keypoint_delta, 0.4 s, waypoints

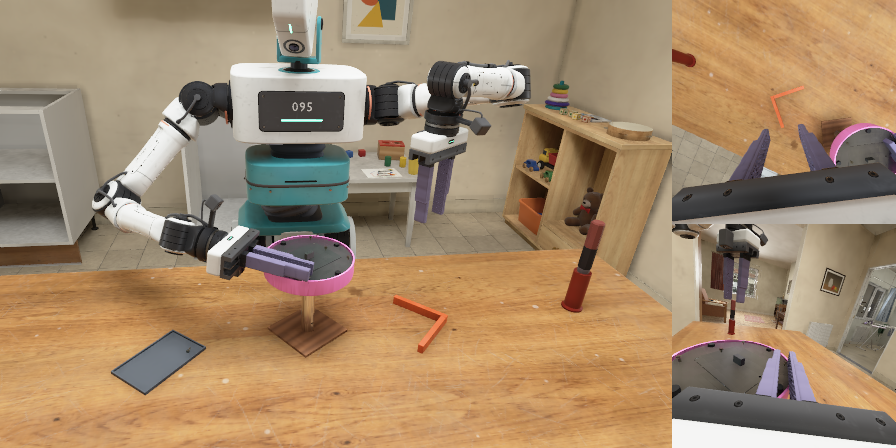R -37 458 738, 96 11 -25, -24 -6 -97, 15. L 207 386 866, 0 100 0, -70 0 -72, 52. Base. Camera 655, 2 44 90, 100 -4 0

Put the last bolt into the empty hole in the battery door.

R457459500496531499489541492 L500500500500501500500501500 B500500500
